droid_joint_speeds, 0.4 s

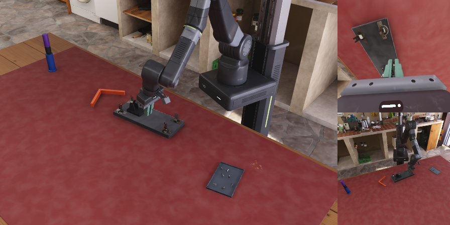R joints -22 46 89 -18 52 106, 555 77 103, 0 -26 -97, 95 30 -8, 6. Torso joints 438. Base. Camera 1079 1170 971, -40 -70 -59, -87 50 0

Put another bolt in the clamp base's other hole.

[0.28, 0.07, -0.22, 0.19, 0.27, 0.67, 1.00, 0.000, 0.000, 0.000, 0.000]
